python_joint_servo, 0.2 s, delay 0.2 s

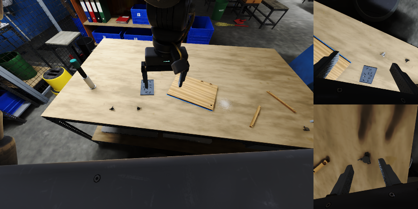R joints 93 81 -124 30 -67 32 -41, 278 -864 51, 14 -1 -99, -99 5 -15, 54. L joints 129 -4 -95 104 -72 36 -158, 384 -41 306, 0 1 -100, 0 100 1, 110. Torso joints 656. Base. Camera 120 -4 579, 54 -3 -84, -5 -100 0
right.servo_j([1.629, 1.409, -2.161, 0.518, -1.173, 0.562, -0.715])
right.gripper.move(0.054)
left.servo_j([2.256, -0.066, -1.651, 1.814, -1.255, 0.632, -2.757])
left.gripper.move(0.110)
torso.move(0.656)
base.move(0.000, 0.000, 0.000)

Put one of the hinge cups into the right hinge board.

right.servo_j([1.532, 1.401, -2.147, 0.536, -1.085, 0.608, -0.643])
right.gripper.move(0.027)
